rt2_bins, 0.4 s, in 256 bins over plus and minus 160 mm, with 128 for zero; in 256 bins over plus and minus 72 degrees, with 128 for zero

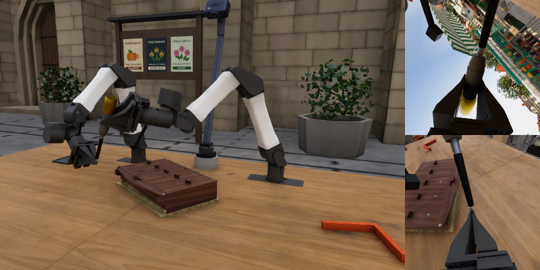R 404 -232 101, 33 76 -57, 93 -38 3, 2. L 436 -157 244, 70 -68 23, 70 59 -40, 29. Camera 1119 433 368, -91 -37 -19, -38 93 1

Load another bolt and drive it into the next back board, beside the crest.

0 129 128 130 129 128 128 255 128 128 128 128 128 128 172
